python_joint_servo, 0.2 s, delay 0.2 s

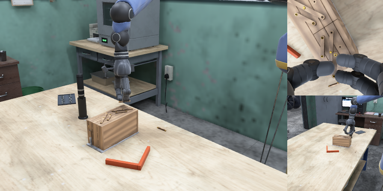R joints 105 67 -123 102 -61 9 -126, 705 -496 146, 6 20 -98, -32 -93 -21, 1, tips 0 -13 159, 15 11 160, -15 11 160. Torso joints 756. Base. Camera 1244 434 593, -53 -77 -37, -83 56 0
arm.servo_j([1.833, 1.165, -2.145, 1.788, -1.062, 0.152, -2.197])
arm.gripper.move(0.001)
arm.move_thumb(0.000, -0.013, 0.159)
arm.move_index(0.015, 0.011, 0.160)
arm.move_middle(-0.015, 0.011, 0.160)
torso.move(0.756)
base.move(0.000, 0.000, 0.000)

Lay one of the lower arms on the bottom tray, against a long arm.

arm.servo_j([1.821, 1.163, -2.148, 1.771, -1.050, 0.152, -2.218])
arm.gripper.move(0.000)
arm.move_thumb(0.000, -0.009, 0.156)
arm.move_index(0.015, 0.008, 0.158)
arm.move_middle(-0.015, 0.008, 0.158)
